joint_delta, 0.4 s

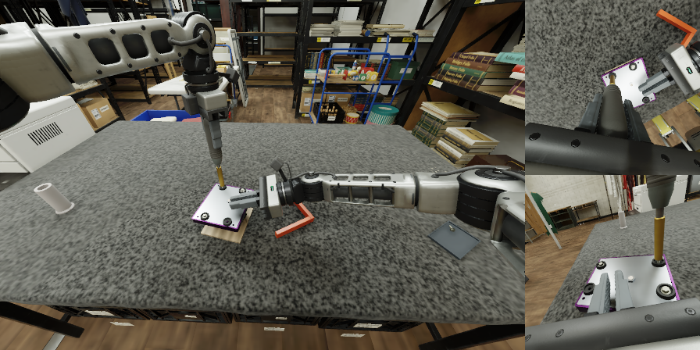R joints 75 32 -103 90 -4 29 -108, 449 61 108, 0 97 -24, 100 0 -1, 9. L joints 108 20 -97 67 -74 96 -7, 533 109 250, 0 0 -100, -81 -58 0, 32. Torso joints 345. Base. Camera 126 -3 468, 77 -2 -64, -3 -100 0

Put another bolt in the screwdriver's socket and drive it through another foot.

R499500500499500500500501 L496500499500498497499469 B500500500
